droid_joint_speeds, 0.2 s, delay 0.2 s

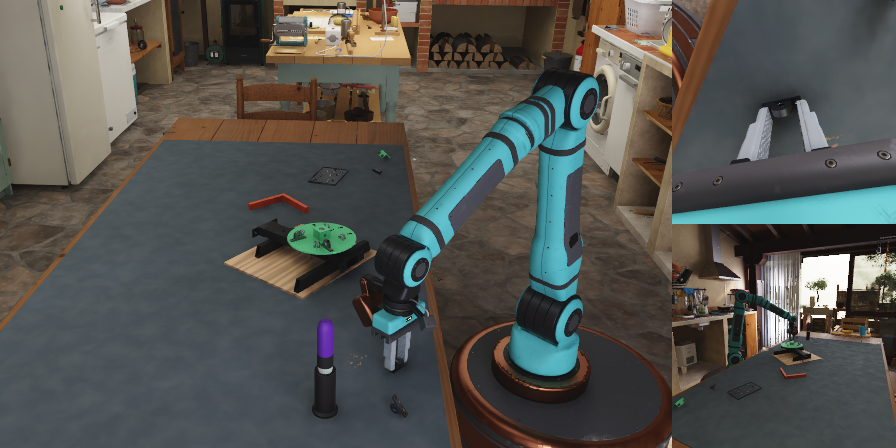R joints -46 5 114 0 61 86, 475 431 19, 1 0 -100, 64 77 1, 30. Base. Camera 526 1553 846, 6 -90 -43, -100 -7 1

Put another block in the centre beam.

[0.00, 0.00, 0.00, 0.00, 0.00, 0.00, 0.89, 0.000, 0.000, 0.00]
